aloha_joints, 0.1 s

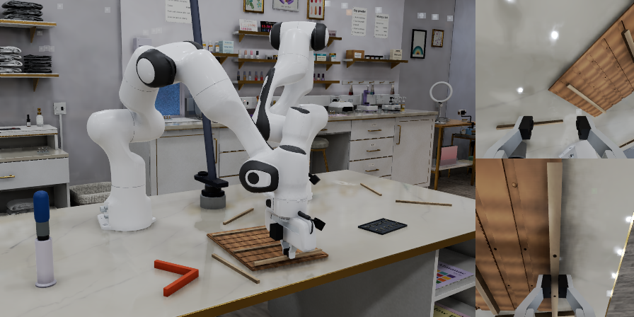R joints 3 39 20 114 -23 31 -45, 611 -121 36, -1 1 -100, 99 -12 -1, 8. L joints 18 2 30 158 32 13 -128, 350 66 118, 1 -21 -98, 58 -80 18, 52. Camera 1574 -923 509, -82 54 -17, 55 84 1
[0.311, 0.043, 0.521, 2.753, 0.561, 0.222, -2.238, 0.66, 0.053, 0.676, 0.344, 1.986, -0.401, 0.543, -0.782, 0.10]

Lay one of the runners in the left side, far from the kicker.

[0.350, 0.037, 0.541, 2.790, 0.357, 0.211, -2.348, 0.66, 0.052, 0.676, 0.344, 1.986, -0.400, 0.543, -0.783, 0.00]
